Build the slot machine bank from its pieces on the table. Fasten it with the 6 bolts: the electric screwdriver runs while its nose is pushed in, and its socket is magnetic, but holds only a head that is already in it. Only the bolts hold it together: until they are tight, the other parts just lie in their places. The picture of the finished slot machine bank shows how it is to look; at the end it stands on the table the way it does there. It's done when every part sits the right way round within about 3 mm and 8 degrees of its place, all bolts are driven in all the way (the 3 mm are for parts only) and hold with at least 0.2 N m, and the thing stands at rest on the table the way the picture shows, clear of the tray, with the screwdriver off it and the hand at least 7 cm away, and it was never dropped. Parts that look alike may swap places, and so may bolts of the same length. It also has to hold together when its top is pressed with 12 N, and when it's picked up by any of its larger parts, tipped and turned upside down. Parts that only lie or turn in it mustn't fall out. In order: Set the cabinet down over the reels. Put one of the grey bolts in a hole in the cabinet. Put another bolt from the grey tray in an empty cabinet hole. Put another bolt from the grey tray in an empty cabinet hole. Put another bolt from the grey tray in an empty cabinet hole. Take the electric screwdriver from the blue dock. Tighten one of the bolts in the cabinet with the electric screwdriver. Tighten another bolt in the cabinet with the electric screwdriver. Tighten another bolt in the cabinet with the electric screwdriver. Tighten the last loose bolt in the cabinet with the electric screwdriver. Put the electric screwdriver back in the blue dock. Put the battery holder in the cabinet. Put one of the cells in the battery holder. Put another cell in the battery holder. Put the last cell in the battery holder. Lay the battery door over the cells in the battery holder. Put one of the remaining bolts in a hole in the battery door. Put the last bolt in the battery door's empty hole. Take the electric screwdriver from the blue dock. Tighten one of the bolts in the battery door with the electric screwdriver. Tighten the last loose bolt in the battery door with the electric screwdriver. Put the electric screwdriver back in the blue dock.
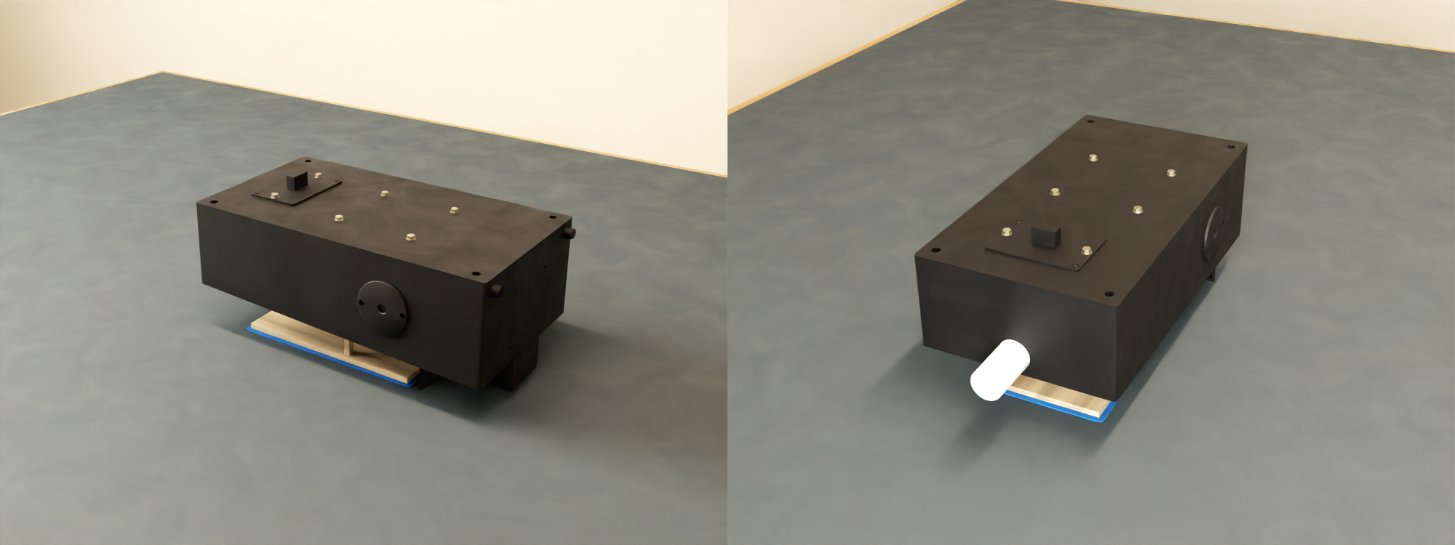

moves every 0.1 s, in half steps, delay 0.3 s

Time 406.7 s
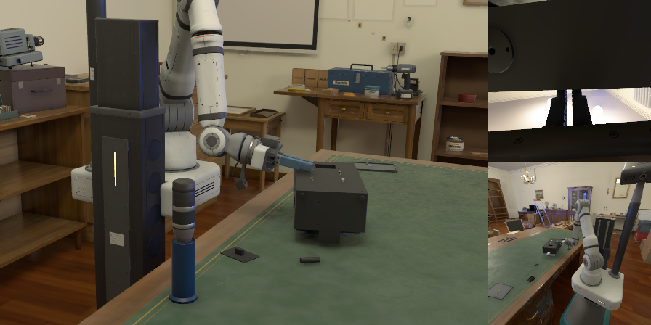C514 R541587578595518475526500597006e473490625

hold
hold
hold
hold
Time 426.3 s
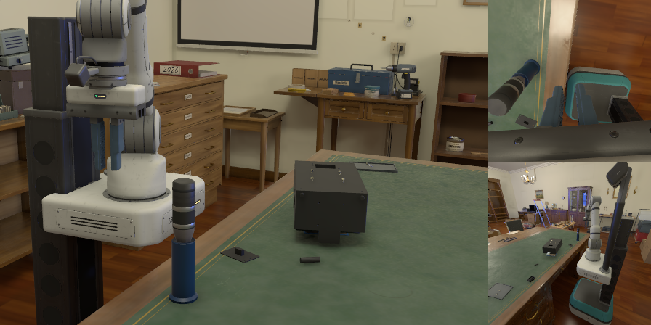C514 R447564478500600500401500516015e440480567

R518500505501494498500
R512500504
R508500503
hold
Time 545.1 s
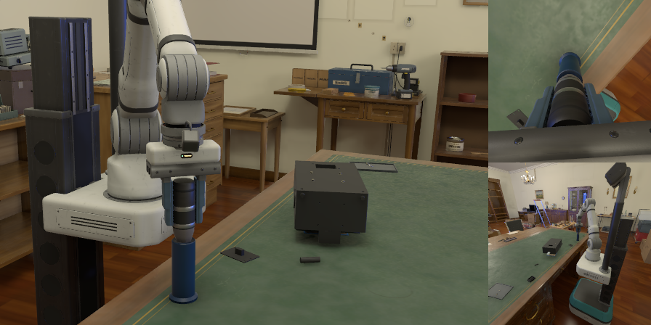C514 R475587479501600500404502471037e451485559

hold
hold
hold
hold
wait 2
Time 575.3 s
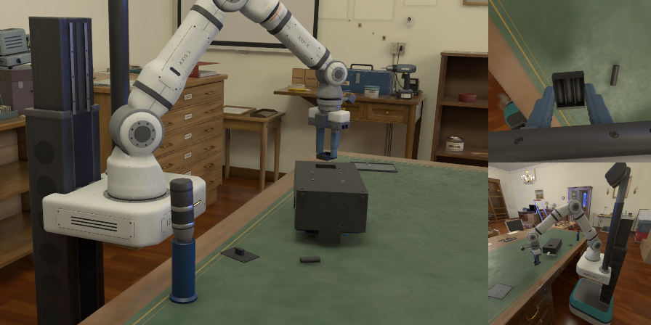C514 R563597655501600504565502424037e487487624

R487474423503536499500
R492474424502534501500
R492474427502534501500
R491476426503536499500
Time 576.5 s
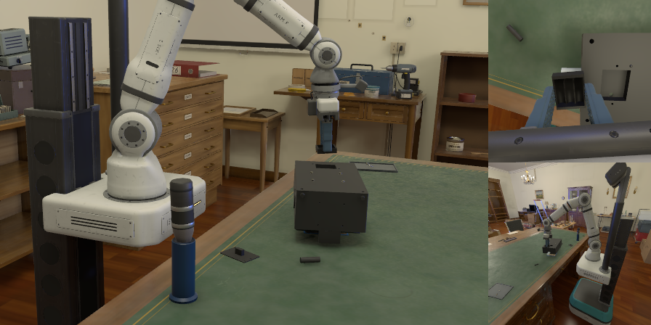C514 R554582608508599507497507400037e469477606

R498516482
hold
hold
hold
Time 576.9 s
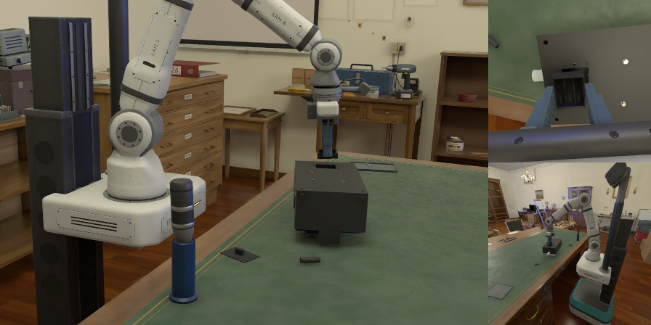C514 R553583595508599507491508401037e468477602

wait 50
R500502500
R499508502
R499512502
R500514500
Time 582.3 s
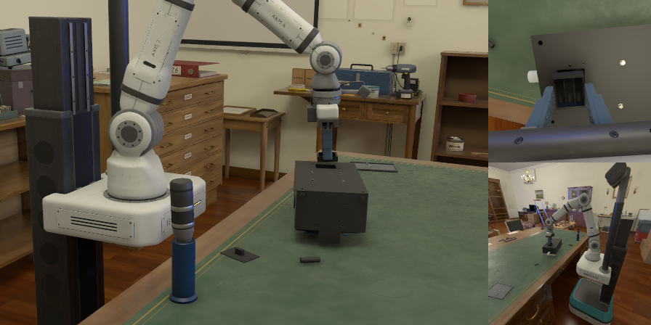C514 R552584595508599507491508401037e469477602

R499512497
R499510497
R499506497
R501504498
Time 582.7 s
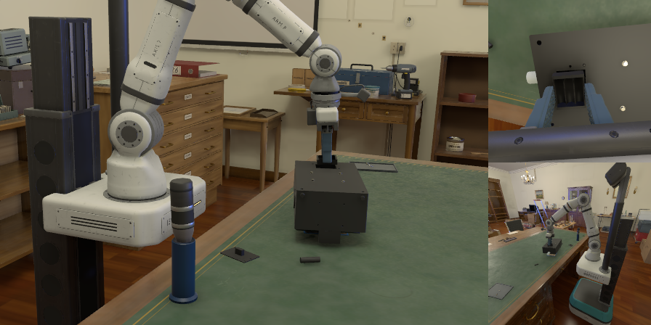C514 R552586595508599507491508401037e470478602

R500504500
R498502499
R497500498
R496500495498500503500
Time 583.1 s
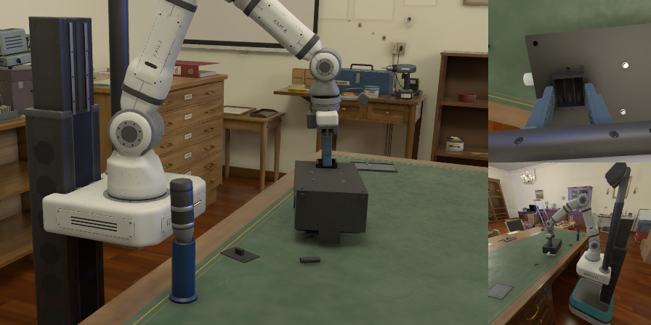C514 R552588594508599507491508401037e471478602

R497500498495500504500
R498502496493500507500
R499502497493500507500
R501504498492500509500
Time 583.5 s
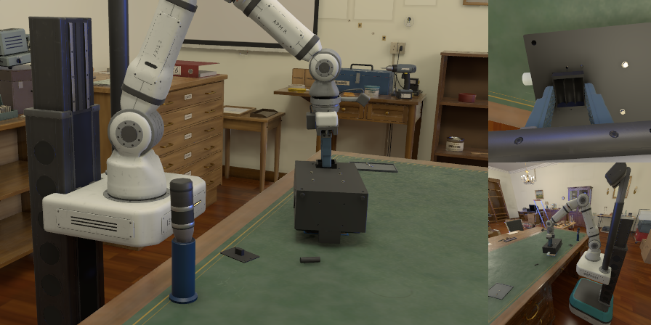C514 R552588594507600507491507401037e471478601

R501506498493500507500
R501508498497500505500
R501506498
R500504500
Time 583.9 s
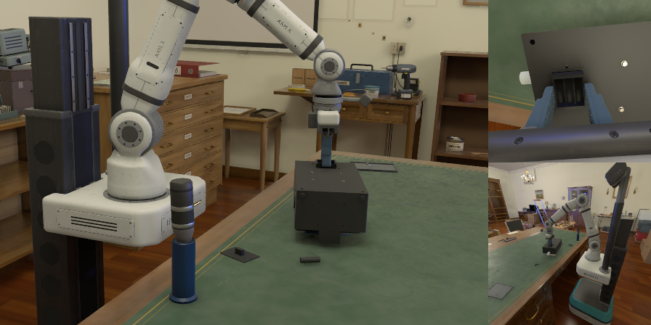C514 R552588594502600502491502400037e473479602

R500504500
hold
hold
hold
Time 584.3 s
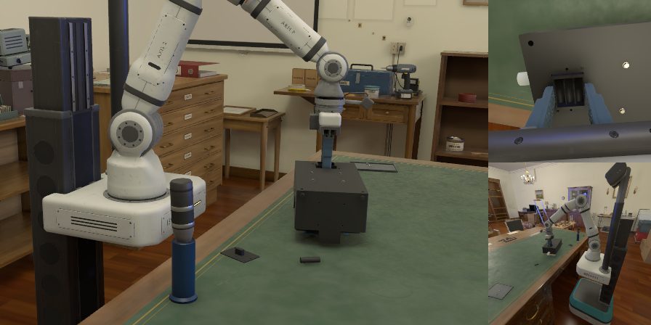C514 R552590594500600500491500400037e475480602

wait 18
R500500500500500500514
R500500500500500500508
hold
hold
hold
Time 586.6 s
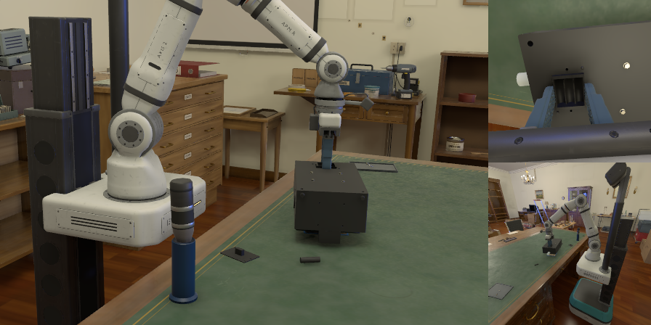C514 R552590594500600500491500400038e475480602

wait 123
R499492497
R497474493
R493462475500496500504
R487460445500490500500
R483468423500480500500
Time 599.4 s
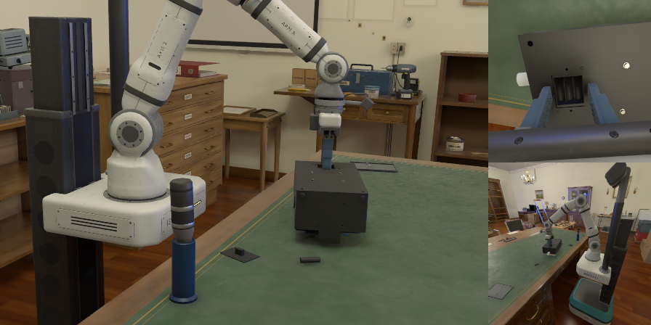C514 R552590594500600500491500400045e475479602

R484478424500470500500
R488488433500464500500
R488494440500462500500
R488496443499462502500
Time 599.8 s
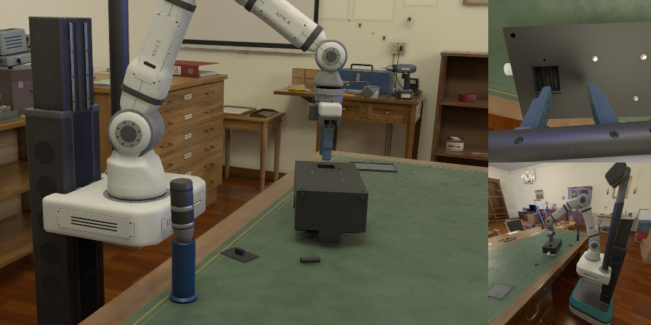C514 R549582584500600501499501400045e470478600

R489496446497462501500
R490496447498462499504
R492496448500462500500
R492498448500462500500
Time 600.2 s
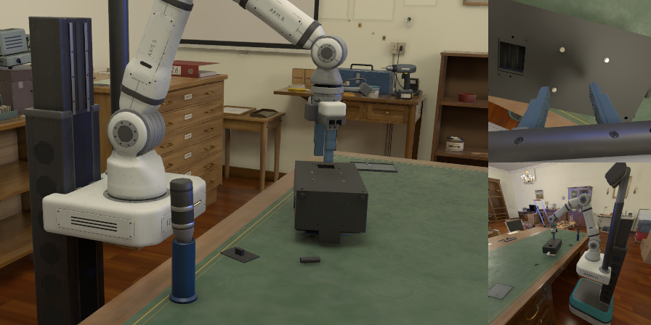C514 R546580571500600501526501403049e468477596

R492500448500462500500
R489498446498464499503
R488500443498464499500
R488504443499462502500
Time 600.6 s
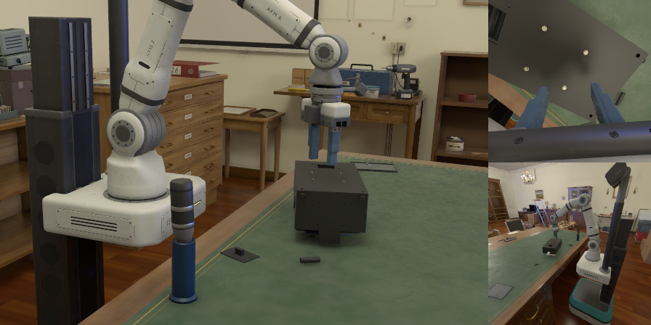C514 R544580560500600501552501415053e468478593

R489508446499462502500
R487510448500462500503
R485512448500462500500
R486514449500462500500
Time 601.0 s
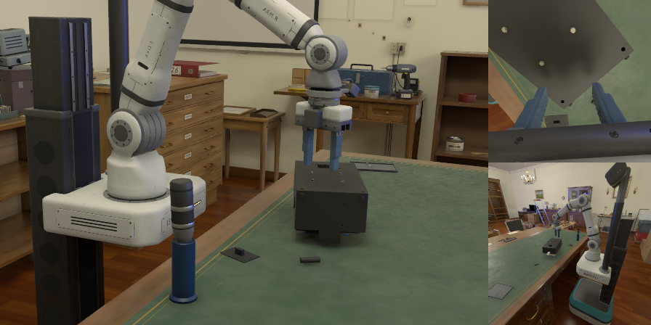C514 R541580548500600501574500432056e469479589

R490518452498462499500
R490522454498462499503
R489528456500462500500
R489534459500462500500
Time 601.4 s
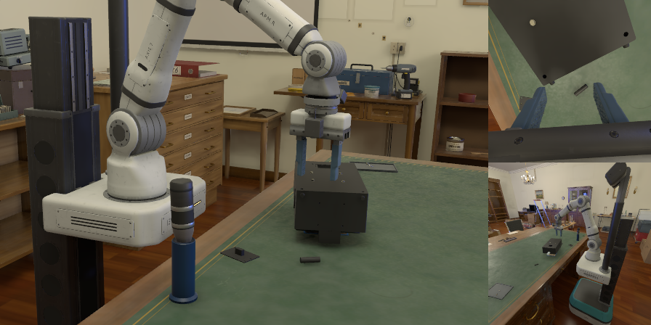C514 R538582537500600501590501456059e470480583

R492538463500462500500
R491546467497464501504
R492558470497464501500
R494568474500468500500
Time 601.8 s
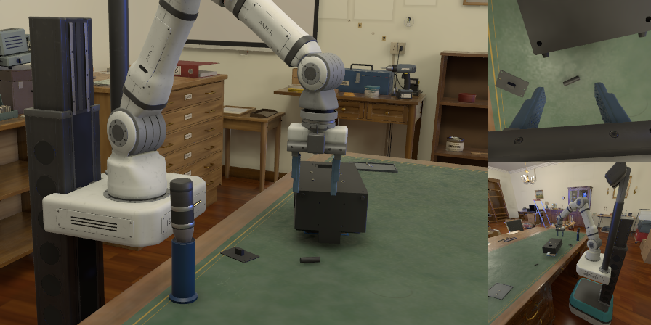C514 R536588528500600501598500483062e473483578

R496574478500478500500
R499568484500488500500
R499550494
R498528499
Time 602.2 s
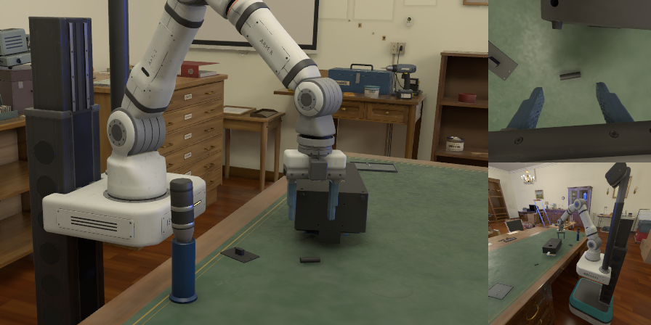C514 R534600521500600501600500509066e477487571

R500510500
R500502500
hold
hold
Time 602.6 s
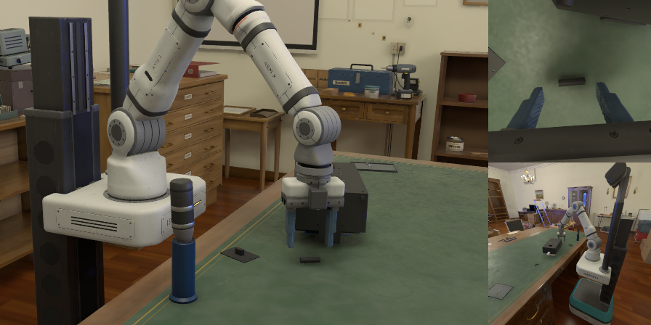C514 R534612519500600501599500514066e481492566

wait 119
R500502500500500500494
R500508500
R500514500500498500487
R502518501
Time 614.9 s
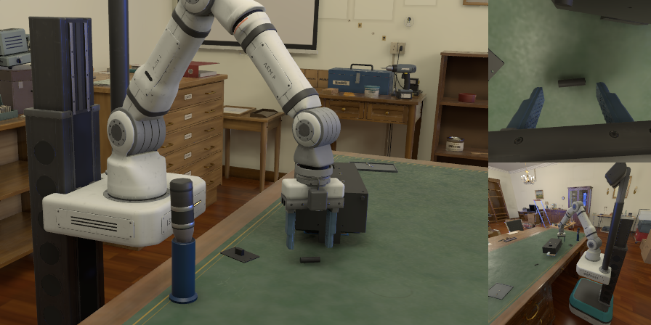C514 R534612519500600500599500514066e482492566

R503520502
R503518502
R502516501
R500510500
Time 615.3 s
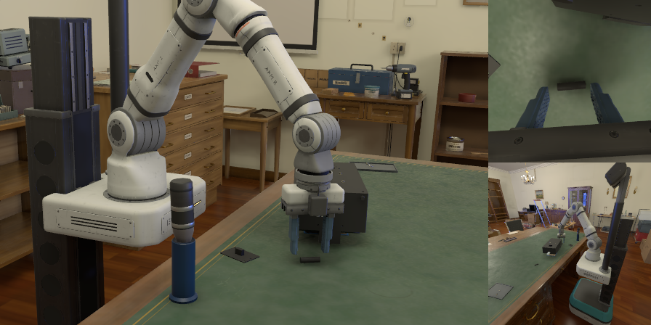C514 R534615520500600501599500515052e483493565

R501506498
hold
hold
R500500500498500499475
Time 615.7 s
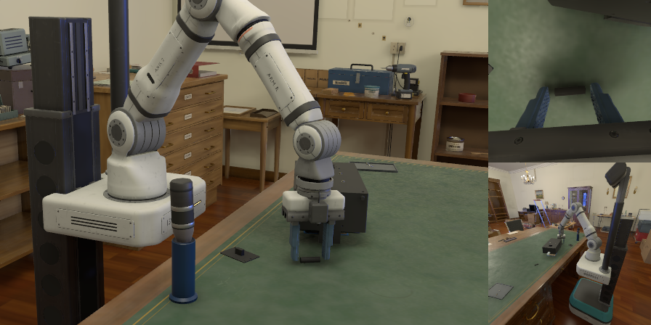C514 R534618520500600501599500515052e484495564

hold
hold
hold
hold
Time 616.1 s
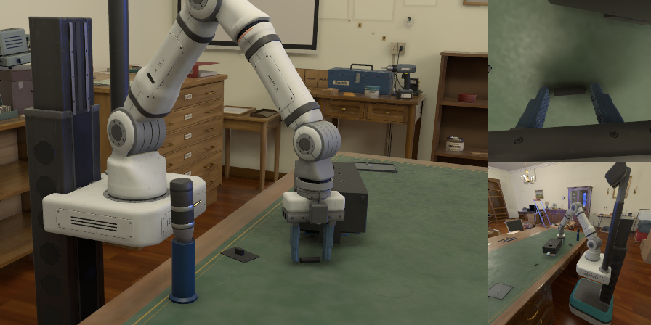C514 R534618519500600500599500515052e485495564

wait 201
R500498500500500500514
hold
hold
hold
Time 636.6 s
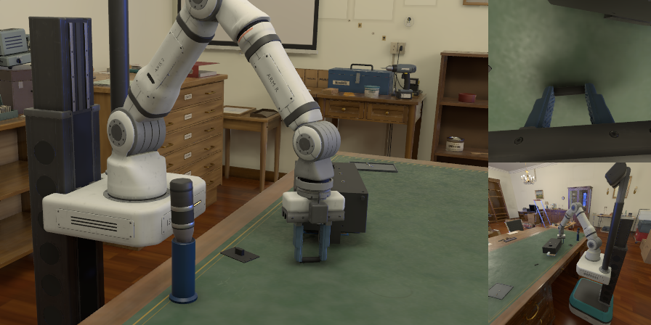C514 R534618519500600500599500515038e484495564

hold
hold
R500500500500500500478
R502492501
